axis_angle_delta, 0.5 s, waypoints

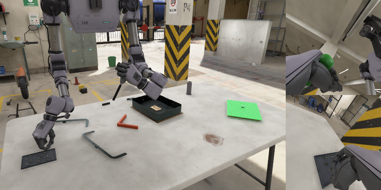R 362 -352 32, 0 1 -100, 65 -76 -1, 0, tips 15 41 108, 21 51 109, 5 45 66, -12 42 58, -28 39 52. L 364 18 406, -74 -64 20, -53 37 -76, 6, tips 16 -17 127, 19 -33 115, 5 -43 77, -11 -39 75, -26 -36 72. Base. Camera 1326 -280 641, -85 39 -37, 42 91 -1

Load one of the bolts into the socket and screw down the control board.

right position: 2.6 3.8 3.9; rotation: 0.74 -0.28 0.61 15.5; thumb: 0.1 0.3 -0.1; index: 0.0 -0.3 -0.3; middle: 0.0 -0.1 0.0; ring: 0.0 -0.1 0.0; little: 0.0 -0.1 0.1
left position: 0.4 -0.7 -0.2; rotation: 0.24 -0.97 -0.01 1.1; gripper: 0.0; thumb: 0.0 -0.7 0.0; index: 0.0 0.1 -0.1; middle: 0.0 0.1 -0.3; ring: 0.0 -0.1 -0.9; little: -0.1 -0.1 -1.3
base: 0.0 0.0 0.0
